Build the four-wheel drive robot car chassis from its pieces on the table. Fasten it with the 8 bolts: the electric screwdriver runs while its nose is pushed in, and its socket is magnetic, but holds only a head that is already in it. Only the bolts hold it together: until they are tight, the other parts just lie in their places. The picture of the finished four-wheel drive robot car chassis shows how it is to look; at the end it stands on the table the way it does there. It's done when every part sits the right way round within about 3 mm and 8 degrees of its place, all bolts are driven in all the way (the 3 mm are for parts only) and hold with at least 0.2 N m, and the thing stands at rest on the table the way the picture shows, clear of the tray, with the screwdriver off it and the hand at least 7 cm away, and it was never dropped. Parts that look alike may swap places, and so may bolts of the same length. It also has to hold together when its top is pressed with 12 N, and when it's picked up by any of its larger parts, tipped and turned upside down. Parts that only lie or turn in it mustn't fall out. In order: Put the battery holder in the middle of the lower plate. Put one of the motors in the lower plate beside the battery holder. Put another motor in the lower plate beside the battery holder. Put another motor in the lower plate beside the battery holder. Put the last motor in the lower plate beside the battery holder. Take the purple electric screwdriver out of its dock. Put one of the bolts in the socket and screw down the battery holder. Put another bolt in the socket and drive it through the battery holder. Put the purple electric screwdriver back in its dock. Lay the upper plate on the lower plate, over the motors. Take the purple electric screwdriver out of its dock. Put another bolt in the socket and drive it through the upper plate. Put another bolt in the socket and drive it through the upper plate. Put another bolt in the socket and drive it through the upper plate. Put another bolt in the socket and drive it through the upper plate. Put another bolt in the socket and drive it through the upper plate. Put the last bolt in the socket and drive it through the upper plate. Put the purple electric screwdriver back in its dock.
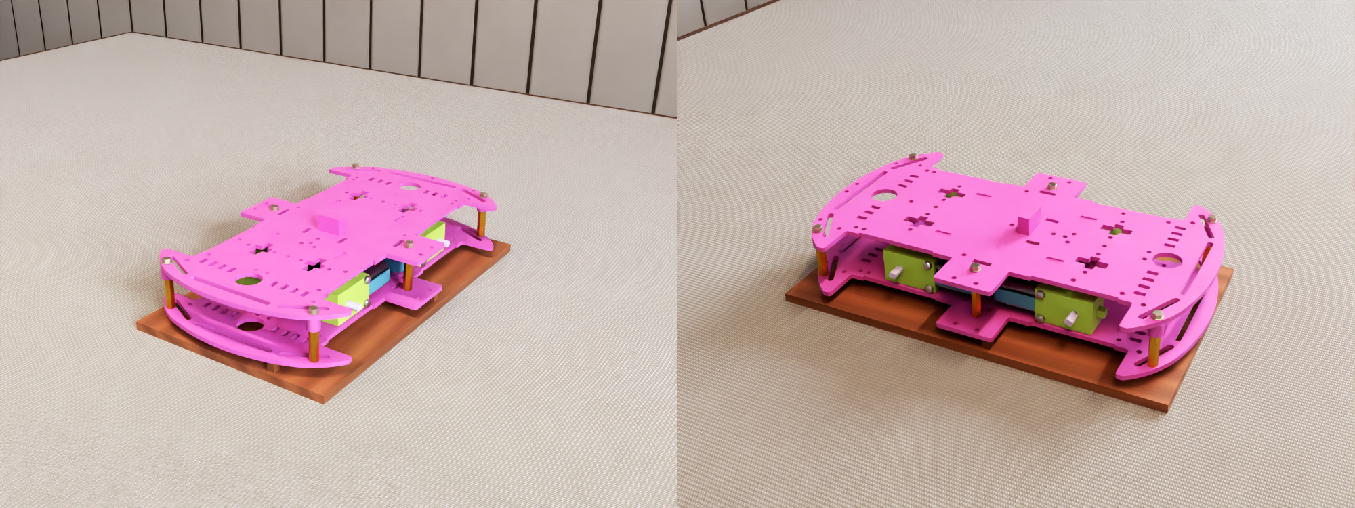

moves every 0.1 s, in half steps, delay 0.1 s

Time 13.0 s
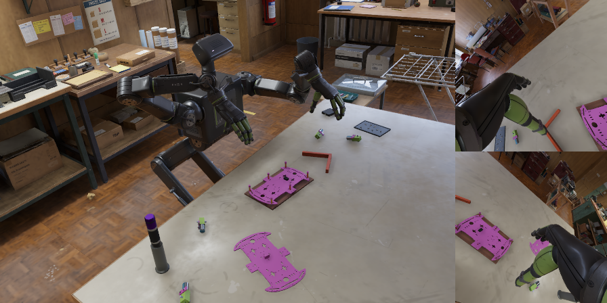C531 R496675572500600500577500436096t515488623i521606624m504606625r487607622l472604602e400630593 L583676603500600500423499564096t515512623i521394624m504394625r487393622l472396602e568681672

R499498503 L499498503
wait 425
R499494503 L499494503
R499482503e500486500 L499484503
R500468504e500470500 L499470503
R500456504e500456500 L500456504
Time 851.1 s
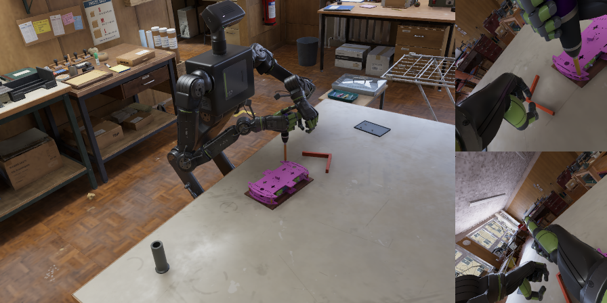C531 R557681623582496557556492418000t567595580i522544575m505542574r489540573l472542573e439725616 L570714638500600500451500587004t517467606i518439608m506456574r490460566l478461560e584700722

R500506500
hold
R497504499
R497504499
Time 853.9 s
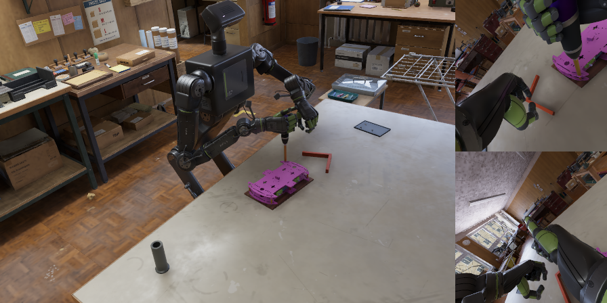C531 R557683623582496557556492418000t567595580i522544575m505542574r489540573l472542573e438726619 L570714638500600500451500587004t517467606i518439608m506456574r490460566l478461560e584700722

hold
hold
hold
hold
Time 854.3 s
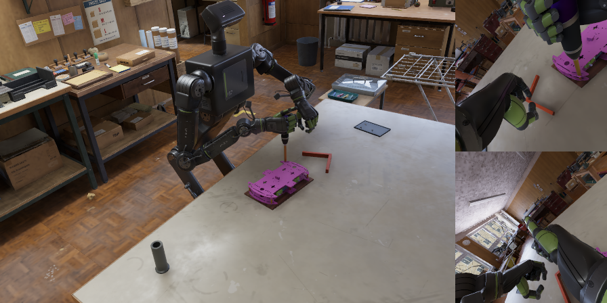C531 R557683623582496557556492418000t567595580i522544575m505542574r489539573l472542573e438726619 L570714638500600500451500587004t517467606i518439608m506456574r490460566l478461560e584700722

R499506498i500500495m500501495l500500498
Rr500500496
hold
hold
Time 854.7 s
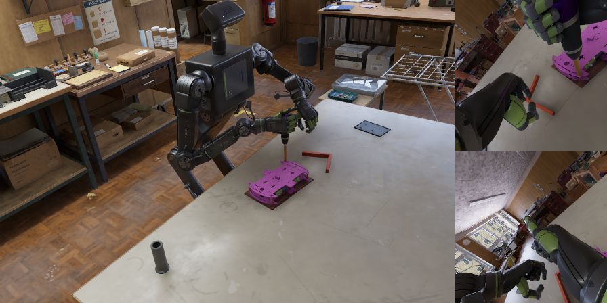C531 R557683623582497557556492418000t567594580i522543575m505541574r489539573l472542573e438726619 L570714638500600500451500587004t517467606i518439608m506456574r490460566l478461560e584700722

R499502498
R499496498
R499492498
R499494498
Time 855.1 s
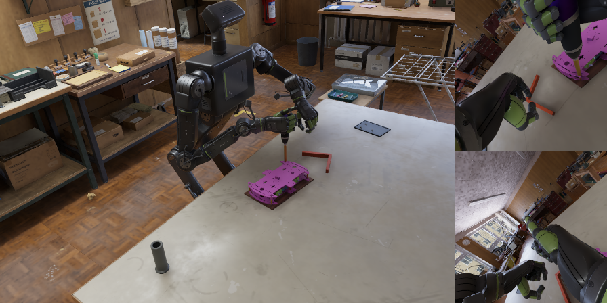C531 R557683623582497557556492418000t567594580i522543575m505541574r489539573l472541573e438726619 L570714638500600500451500587004t517467606i518439608m506456574r490460566l478461560e584700722

R499492498
R498490501
R498486501
R497484502
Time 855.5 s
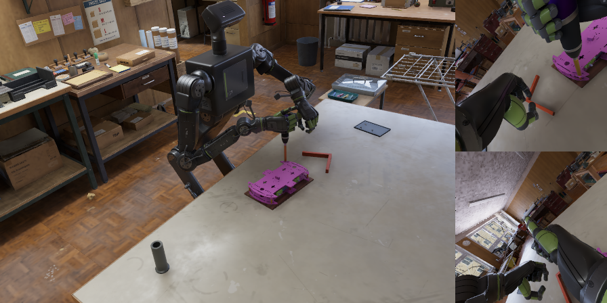C531 R557682622582496556556493418000t567595580i521543575m505541574r489539573l472541573e439726619 L570714637500600500451500587004t517467606i518439608m506456574r490460566l478461560e584700722

R498488501
R498488501
R498490501
hold
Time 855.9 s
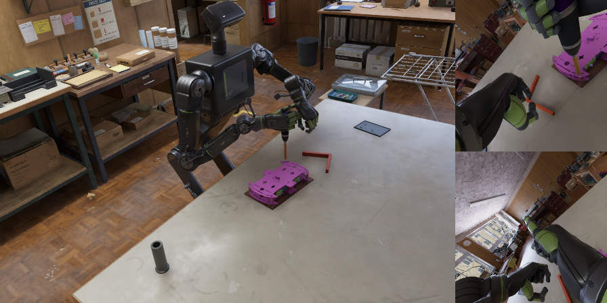C531 R557680622582496556556493418000t567595580i521543575m505541574r489539573l472541573e440726619 L570714638500600500451500587004t517467606i518439608m506456574r490460566l478461560e584700722

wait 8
R498492501
R497484499
R497472499
R498458501
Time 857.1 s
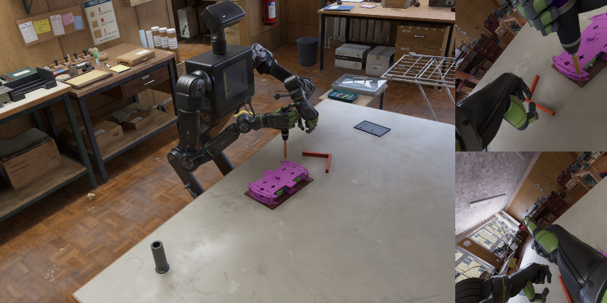C531 R557679622582496556556493418000t567595580i521543575m505541574r489539573l472541573e441726618 L570714638500600500451500587004t517467606i518439608m506456574r490460566l478461560e584700722

R501442502
R501432502498500501500
R498436501e554492473
R497446502
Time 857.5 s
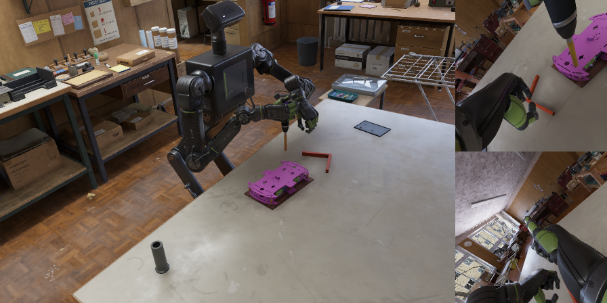C531 R558667622582496556556493418000t567595580i521543575m505541574r489539573l472541573e451726616 L570714638500600500451500587004t517467606i518439608m506456574r490460566l478461560e584700722

R497458502
R498472501
R498486501
R498494501
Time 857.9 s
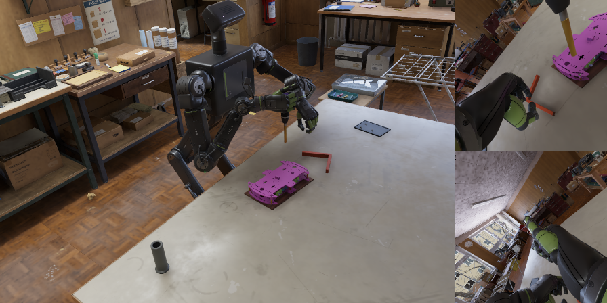C531 R558659622582496556556493418000t567595580i521543575m505541574r489539573l472541573e459725612 L570714637500600500451500587004t517467606i518439608m506456574r490460566l478461560e584699722

hold
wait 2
B500501500
B500509500
B500521500
